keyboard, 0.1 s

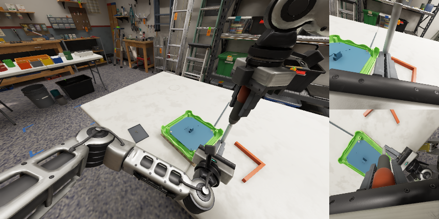R 211 188 249, 1 100 0, 10 0 -99, 35. L 209 356 242, 62 13 77, 78 0 -63, 3. Base. Head -6 38. Camera 484, 0 62 79, 100 0 0

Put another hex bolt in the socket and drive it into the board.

R> r4 x34 L> z2
